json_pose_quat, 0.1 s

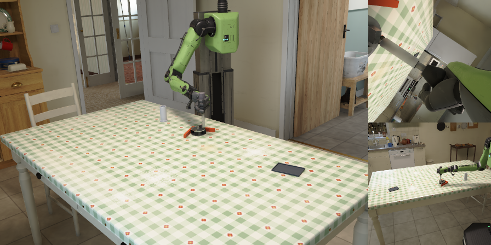R 576 -399 160, 79 -61 -8, 61 79 -5, 0, tips 35 63 103, 20 37 69, 6 36 69, -9 32 64. Base. Camera 2227 -1072 686, -89 32 -32, 35 93 -5
{"arm": {"position": [0.576, -0.399, 0.160], "rotation": [0.635, 0.220, 0.702, -0.237], "gripper": 0.000, "thumb": [0.035, 0.063, 0.103], "index": [0.020, 0.037, 0.069], "middle": [0.006, 0.036, 0.069], "ring": [-0.009, 0.032, 0.064]}, "base": [0.000, 0.000, 0.000]}

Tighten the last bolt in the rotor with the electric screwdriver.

{"arm": {"position": [0.575, -0.401, 0.155], "rotation": [0.632, 0.218, 0.704, -0.239], "thumb": [0.035, 0.065, 0.102], "index": [0.021, 0.046, 0.056], "middle": [0.006, 0.044, 0.059], "ring": [-0.010, 0.041, 0.052]}}
